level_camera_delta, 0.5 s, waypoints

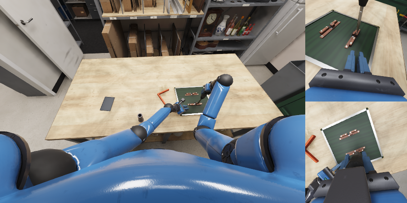R 406 634 464, 4 94 33, 99 0 -11, 37. L 294 788 411, 79 53 29, 34 0 -94, 13. Base. Camera 829, 0 86 52, 100 0 0

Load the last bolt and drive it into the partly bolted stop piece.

R499498496501500500490 L500500500 B500500500
